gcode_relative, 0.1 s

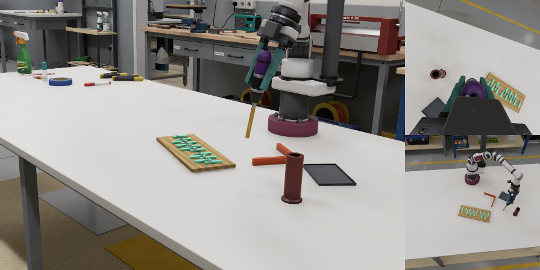R 492 265 1018, 37 -13 -92, 12 -97 19, 33. Camera 1346 1030 1213, -64 -71 -27, -75 66 2

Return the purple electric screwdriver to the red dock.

G91 G1 X-1.2 Y20.0 Z8.1 A1.9 B0.4 C3.0 S26.4
